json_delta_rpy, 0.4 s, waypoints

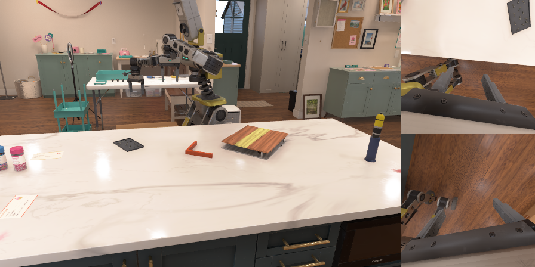R 371 -281 124, -1 0 -100, 48 -88 0, 110. L 321 260 292, 0 0 -100, 93 -37 0, 66. Base. Camera 900 1768 559, -43 -84 -34, -89 45 2

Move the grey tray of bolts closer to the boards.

{"right": {"position": {"x": -0.5, "y": 0.7, "z": 0.9}, "rotation": {"roll": 0.0, "pitch": -0.1, "yaw": 0.0}}, "left": {"position": {"x": -1.1, "y": -0.2, "z": 0.3}, "rotation": {"roll": 0.0, "pitch": -0.1, "yaw": 0.0}}, "base": {"forward": 64.2, "left": 0.0, "turn_left": -0.2}}
